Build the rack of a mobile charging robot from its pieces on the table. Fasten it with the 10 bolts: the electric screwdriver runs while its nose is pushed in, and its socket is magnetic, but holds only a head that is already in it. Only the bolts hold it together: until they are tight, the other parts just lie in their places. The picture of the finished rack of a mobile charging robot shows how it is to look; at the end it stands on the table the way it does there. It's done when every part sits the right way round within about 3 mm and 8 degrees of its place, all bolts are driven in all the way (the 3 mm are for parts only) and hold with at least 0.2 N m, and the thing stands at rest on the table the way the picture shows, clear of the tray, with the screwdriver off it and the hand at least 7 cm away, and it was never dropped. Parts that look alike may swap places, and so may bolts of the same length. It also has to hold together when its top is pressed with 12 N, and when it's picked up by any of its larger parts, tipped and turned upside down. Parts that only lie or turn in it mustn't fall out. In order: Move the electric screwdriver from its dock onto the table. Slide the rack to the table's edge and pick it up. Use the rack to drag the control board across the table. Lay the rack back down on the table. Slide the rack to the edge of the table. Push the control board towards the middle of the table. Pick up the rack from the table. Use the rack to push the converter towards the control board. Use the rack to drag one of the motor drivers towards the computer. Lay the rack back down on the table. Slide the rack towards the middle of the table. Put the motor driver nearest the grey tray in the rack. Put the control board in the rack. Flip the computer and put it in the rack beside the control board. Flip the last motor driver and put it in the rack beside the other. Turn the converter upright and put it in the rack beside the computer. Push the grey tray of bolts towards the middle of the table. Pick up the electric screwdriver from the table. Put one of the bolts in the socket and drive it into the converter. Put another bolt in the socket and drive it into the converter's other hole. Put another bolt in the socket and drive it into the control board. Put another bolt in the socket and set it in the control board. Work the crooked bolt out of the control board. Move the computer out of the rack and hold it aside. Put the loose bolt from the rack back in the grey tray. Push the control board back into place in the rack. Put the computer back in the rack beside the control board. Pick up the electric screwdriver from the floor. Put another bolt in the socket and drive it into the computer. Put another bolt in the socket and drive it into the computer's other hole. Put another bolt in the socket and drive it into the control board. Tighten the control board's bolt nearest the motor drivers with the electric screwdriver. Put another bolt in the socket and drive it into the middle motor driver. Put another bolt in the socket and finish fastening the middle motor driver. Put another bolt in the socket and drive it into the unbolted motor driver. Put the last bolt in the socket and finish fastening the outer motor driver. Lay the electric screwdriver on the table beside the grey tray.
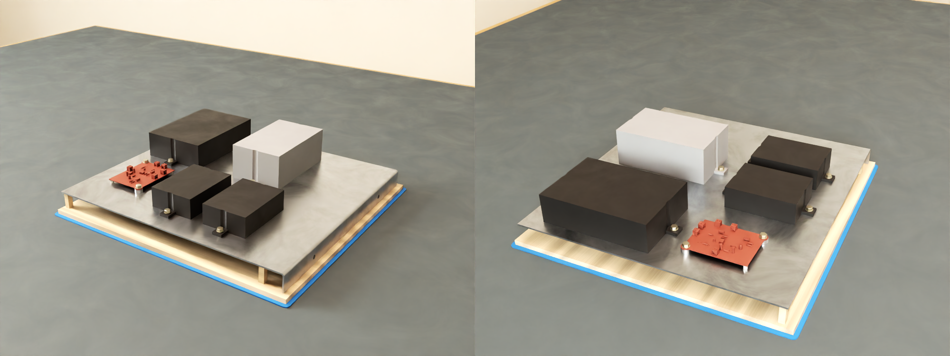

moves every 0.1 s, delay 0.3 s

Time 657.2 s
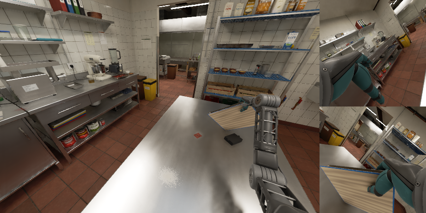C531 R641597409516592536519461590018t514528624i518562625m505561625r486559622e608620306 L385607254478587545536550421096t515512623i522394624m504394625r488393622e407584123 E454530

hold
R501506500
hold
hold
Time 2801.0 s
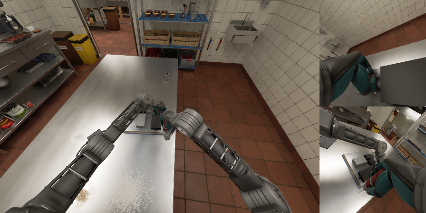C552 R504629312499600498455502589027t515524624i523565625m506566626r490543555e581618241 L497674366502600501406502465007t518469606i518438608m506457574r490460566e429619282 E514552

hold
hold
hold
hold
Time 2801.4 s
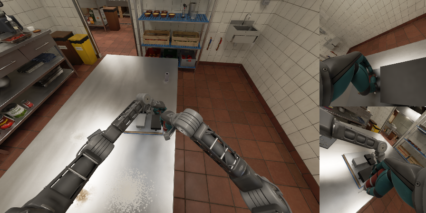C552 R504629312499600498455502589027t515524624i523565625m506566626r490543555e581618241 L497674366502600501406502465007t517469606i518438608m506457574r490460566e429619282 E514552

hold
hold
hold
hold
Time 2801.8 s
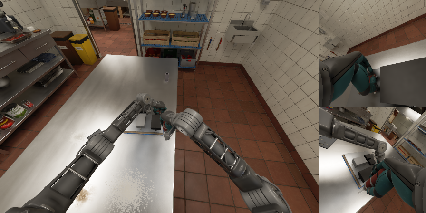C552 R504629312499600498455502589027t515524624i523565625m506566626r490543555e581618241 L497674366502600501406502465007t517469606i518438608m506457574r490460566e429619282 E514552

hold
hold
hold
hold
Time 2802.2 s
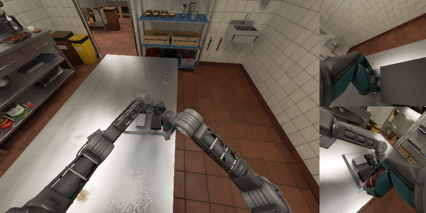C552 R504629312499600498455502589027t515524624i523565625m506566626r490543555e581618241 L497674366502600501406502465007t517469606i518438608m506457574r490460566e429619282 E514552

hold
Rm499484493
hold
hold
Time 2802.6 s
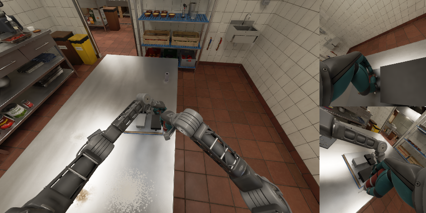C552 R504629312499600498455502589027t515524624i523565625m506566626r490543555e581618241 L497674366502600501406502465007t517469606i518438608m506457574r490460566e429619282 E514552

hold
hold
hold
hold
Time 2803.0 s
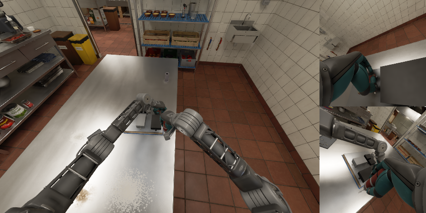C552 R504629312499600498455502589027t515524624i523565625m505566626r490543555e581618241 L497674366502600501406502465007t517469606i518438608m506457574r490460566e429619282 E514552

hold
hold
hold
Rt502531489
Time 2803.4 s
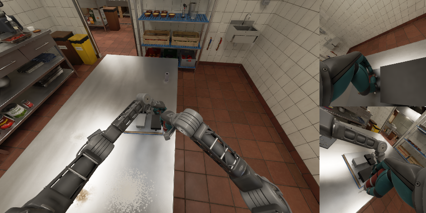C552 R504629312499600498455502589027t515524624i523565625m505566626r490543555e581618241 L497674366502600501406502465007t517469606i518438608m506457574r490460566e429619282 E514552

hold
hold
hold
hold
hold
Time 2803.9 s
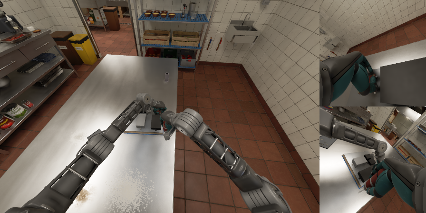C552 R504629312499600498455502589027t515524624i523565625m505566626r490543555e581618241 L497674366502600501406502465007t517469606i518438608m506457574r490460566e429619282 E514552

hold
hold
hold
hold
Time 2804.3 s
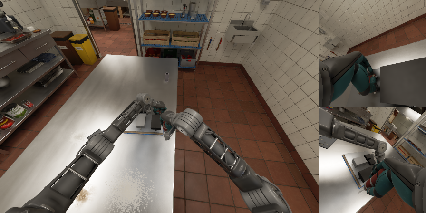C552 R504629312499600498455502589027t515524624i523565625m505566626r490543555e581618241 L497674366502600501406502465007t517469606i518438608m506457574r490460566e429619282 E514552

hold
hold
Rt501531489
hold
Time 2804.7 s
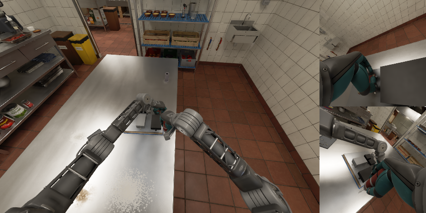C552 R504629312499600498455502589027t515524624i523565625m505566626r490543555e581618241 L497674366502600501406502465007t517469606i518438608m506457574r490460566e429619282 E514552

Lt501495500i501505500
Rt502531489 L499500501
Lt500496500i500505500
Lt500498500i501505500
Li501505500
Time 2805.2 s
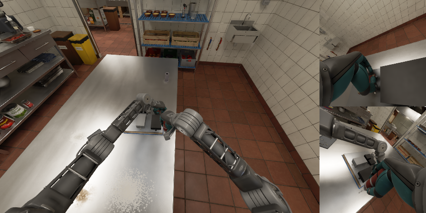C552 R504629312499600498455502589027t514524624i523565625m505566626r490543555e581618241 L497674366502600501406502465005t517468606i518439608m506457574r490460566e429619282 E514552

Lt500499500i501506499
Lt500498500
Rt503531489 Lt500500499i500501499
Lt500498498i500502499m500500498r500500498
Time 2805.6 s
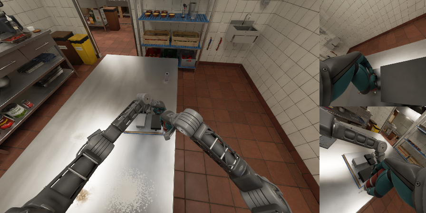C552 R504629312499600498455502589027t514524624i523565625m505566626r490543555e581618241 L497674366502600501406502465000t518464606i519445608m506457574r490460566e429619282 E514552

Lm500500497r500500497
Lt500496498i500503499m500500497
Lm500500497r500500497
Lm500500497r500500497
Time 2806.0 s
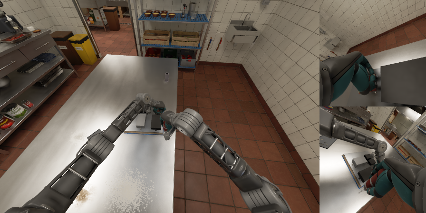C552 R504629312499600498455502589027t514524624i523565625m505566626r490543555e581618241 L497674366502600501406502465000t518464606i519448607m506457573r490460565e429619282 E514552

Li501502499m500500497
Lm500500497r500499498
Lm500499498
Lr500499499
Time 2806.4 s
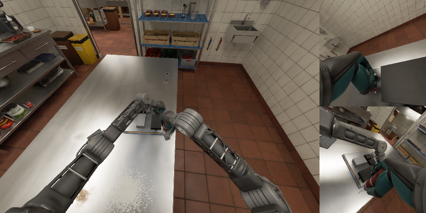C552 R504629312499600498455501589027t514524624i523565625m505566626r490543555e581618241 L497674366502600501406502465000t517462605i519450607m506457569r490460561e429619282 E514552

Li500503499
hold
hold
hold
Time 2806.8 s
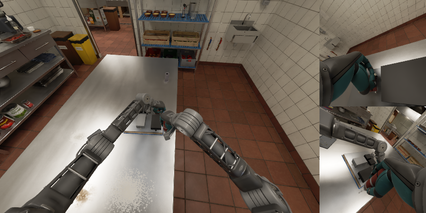C552 R504629313499600498455501589027t514524624i523565625m505566626r490543555e581618241 L497674366502600501406502465000t517462605i520450607m506456566r490459559e429619282 E514552

Lt501497500
hold
hold
Li500503498
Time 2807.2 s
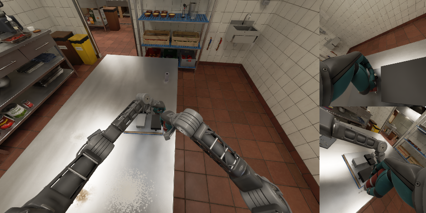C552 R504629313499600498455501589027t514524624i523565625m505566626r490543555e581618241 L497674366502600501406502465000t517462605i520450607m506456566r490458559e429619282 E514552

hold
hold
hold
hold
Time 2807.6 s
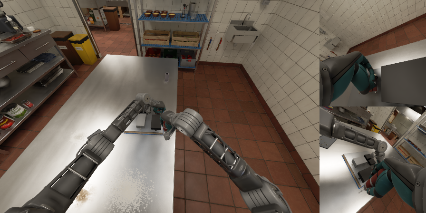C552 R504629313499600498455501589027t514524624i523565625m505566626r490543555e581618241 L497673366502600501406502465000t517461606i520450608m506456566r490458559e429619282 E514552

hold
hold
hold
hold
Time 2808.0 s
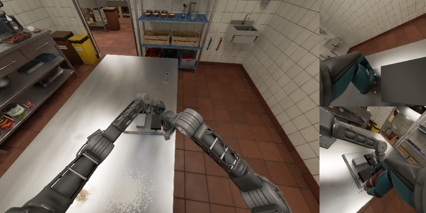C552 R504629313499600498455501589027t514524624i523565625m505566626r490543555e581618241 L497674366502600501406502465000t517461606i519450607m506456566r490458559e429619282 E514552

hold
hold
hold
hold
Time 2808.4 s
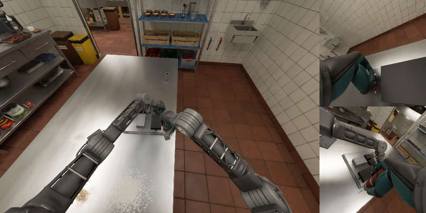C552 R504629313499600498455501589027t514524624i523565625m505566626r490543555e581618241 L497674366502600501406502465000t517461606i519450607m506456566r490458559e429619282 E514552

hold
hold
hold
hold
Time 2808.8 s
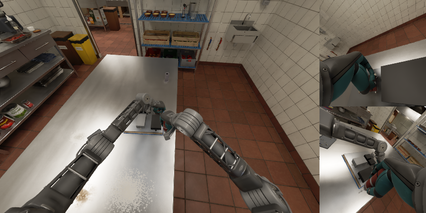C552 R504629313499600498455501589027t514524624i523565625m505566626r490543555e581618241 L497674366502600501406502465000t517461606i519450607m506456566r490458559e429619282 E514552

hold
hold
Rt503531489
hold
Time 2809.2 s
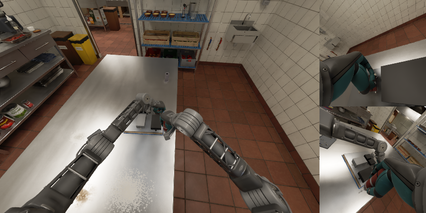C552 R504629313499600498455501589027t514524624i523565625m505566626r490543555e581618241 L497674366502600501406502465000t517461606i519450607m506456566r490458559e429619282 E514552

hold
hold
hold
hold
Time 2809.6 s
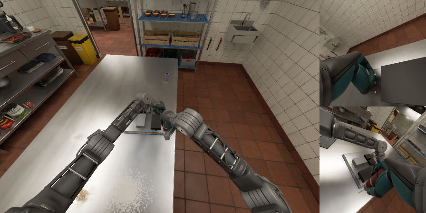C552 R504629313499600498455501589027t514524624i523565625m505566626r490543555e581618241 L497674366502600501406502465000t517461606i519450607m506456566r490458559e429619282 E514552

hold
hold
hold
hold
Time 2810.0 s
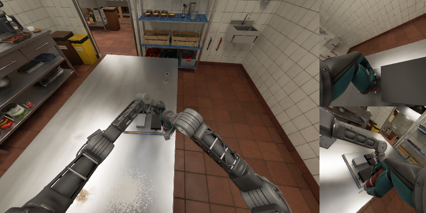C552 R504629313499600498455501589027t514524624i523565625m505566626r490543555e581618241 L497674366502600501406502465000t517461606i519450607m506456566r490458559e429619282 E514552

hold
hold
hold
hold
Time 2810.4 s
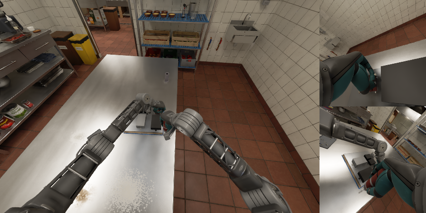C552 R504629313499600498455501589027t514524624i523565625m505566626r490543555e581618241 L497674366502600501406502465000t517461606i519450607m506456566r490458559e429619282 E514552

hold
hold
hold
hold
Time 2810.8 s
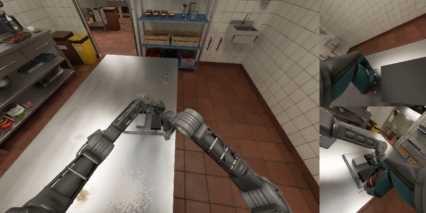C552 R504629313499600498455501589027t514524624i523565625m505566626r490543555e581618241 L497674366502600501406502465000t517461606i519450607m506456566r490458559e429619282 E514552

hold
hold
hold
hold
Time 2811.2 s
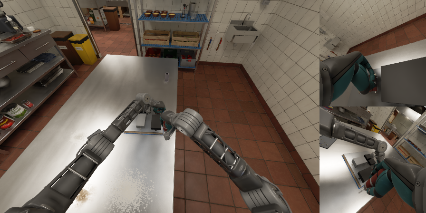C552 R504629313499600498455501589027t514524624i523565625m505566626r490543555e581618241 L497674366502600501406502465000t517461606i519450607m506456566r490458559e429619282 E514552

hold
hold
hold
hold
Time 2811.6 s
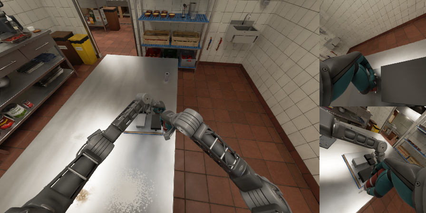C552 R504629313499600498455501589027t514524624i523565625m505566626r490543555e581618241 L497674366502600501406502465000t517461606i519450607m506456566r490458559e429619282 E514552

hold
L500500500
L500498501
L499493503t500499500i500499500m500500502r500501503
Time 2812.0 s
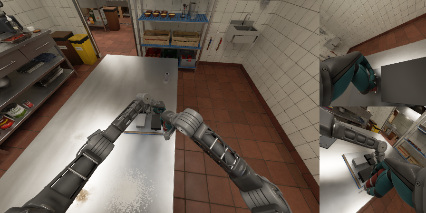C552 R504629313499600498455501589027t514524624i523565625m505566626r490543555e581618241 L497674366502600501406502465000t517461606i519450607m506456566r490458559e429619282 E514552

L499487504t500501500i500497500r500501505
L498483505t500510501i498488500m500500502r500501505
L498482505t500508501m500500502r500500504
L499485504t500505500i499492500m500500502r500500502
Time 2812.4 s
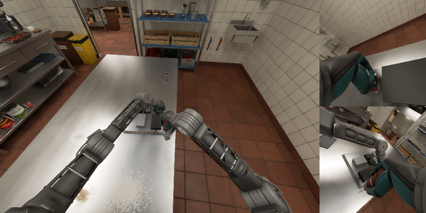C552 R504629312499600498455502589027t514524624i523565625m505566626r490543555e581618241 L497672367502600500406502465000t517461606i519449608m507456567r490459561e429618283 E514552

L500492502m500500502
L500498500m500500502
Lm500500502
Lm500500502
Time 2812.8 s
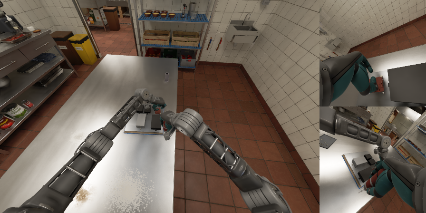C552 R504629313499600498455501589027t514524624i523565625m505566626r490543555e581618241 L496666368502600501406502465007t517469607i518438608m507456570r490459565e429616284 E514552

Lm500500502
hold
Lm500500502
hold
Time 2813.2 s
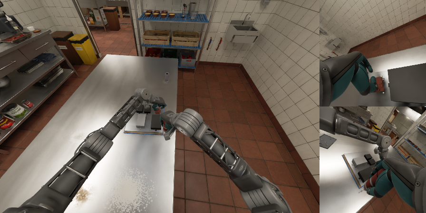C552 R504629312499600498455502589027t514524624i523565625m505566626r490543555e581618241 L496665368502600501406502465007t517469606i518437608m507456572r490460566e429616284 E514552

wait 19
Rm501484493
hold
hold
Rt503531489m499485494
hold
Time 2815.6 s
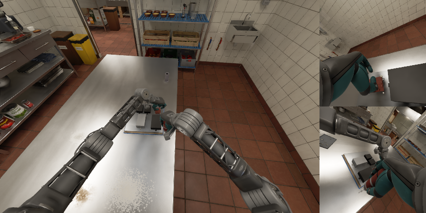C552 R504629312499600498455502589027t514524624i523565625m506566626r490543555e581618241 L496665368502600501406502465007t517469606i518437608m507456574r490460566e429616284 E514552

hold
Rt504531489m499484493
hold
hold
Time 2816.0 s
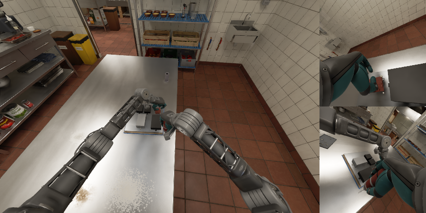C552 R504629312499600498455502589027t514524624i523565625m506566626r490543555e581618241 L496665368502600501406502465007t517469606i518437608m507456574r490460566e429616284 E514552

hold
hold
hold
hold
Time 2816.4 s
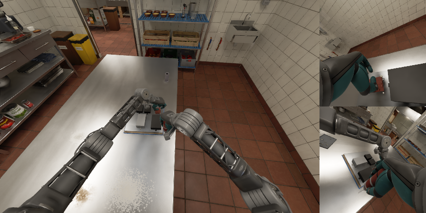C552 R504629312499600498455502589027t515524624i523565625m506566626r490543555e581618241 L496665368502600501406502465007t517469606i518437608m507456574r490460566e429616284 E514552

Rt502531489
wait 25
Rt502531489
hold
hold
hold
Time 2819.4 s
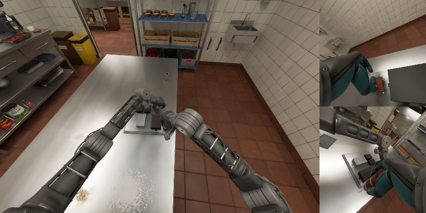C552 R504629312499600498455502589027t515524624i523565625m506566626r490543555e581618241 L496665368502600501406502465007t517469606i518437608m507456574r490460566e429616284 E514552

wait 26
Rt502531489
hold
hold
hold
hold
hold
hold
Lt500499500i500501500
L501504498500503500500t500498499i500502499m500500499
L502510494500506500500t500497499i500503499m500500497r500500497
L503514492500507499500
L503514493501506499500t500498500m500500497r500500497
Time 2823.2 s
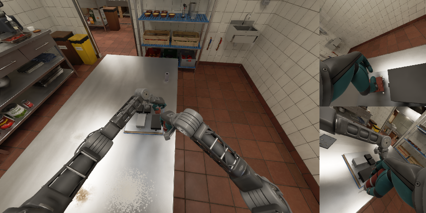C552 R504629312499600498455502589027t515524624i523565625m506566626r490543555e581618241 L496665368502600501406502465007t517469606i518438608m507456574r490460566e429616284 E514552

L502512496501504500500i500501500m500500497r500500497
L501510498500502500500t500501501i500499501m500501500r500500499
L501506500m500500502r500500504
hold
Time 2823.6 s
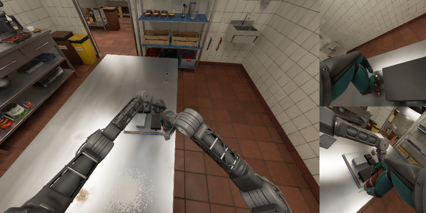C552 R504629312499600498455502589027t515524624i523565625m506566626r490543555e581618241 L497670365503600501404503473002t517466605i518440607m507456571r490459563e430617283 E514552

L500500500m499500503
hold
Lm500500502
hold
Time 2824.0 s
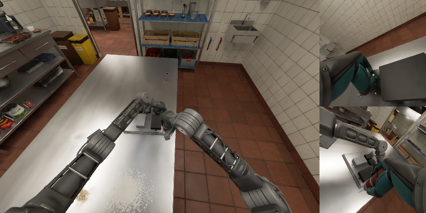C552 R504629312499600498455502589027t515524624i523565625m506566626r490543555e581618241 L498673365503600501403503475003t517466606i518439608m507456572r490460565e431618283 E514552

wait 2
L500501501
hold
L500502500
L500502500
